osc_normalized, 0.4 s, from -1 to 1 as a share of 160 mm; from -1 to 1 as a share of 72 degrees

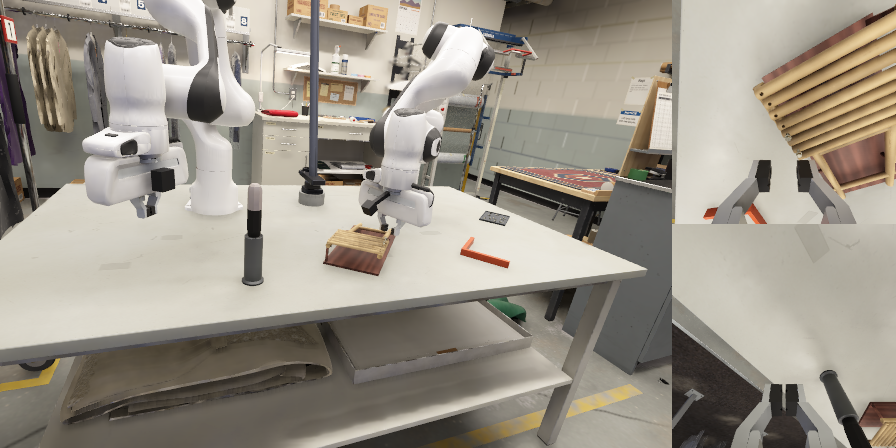R 577 -506 171, 0 1 -100, -80 60 1, 3. L 551 30 105, 1 -1 -100, -92 -40 0, 22. Camera 1292 -426 406, -87 36 -33, 35 93 10

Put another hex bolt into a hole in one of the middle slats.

[0.000, -0.001, 0.000, 0.000, 0.000, 0.000, 0.84, 0.075, 0.391, 0.121, -0.049, -0.037, 0.321, 0.45]
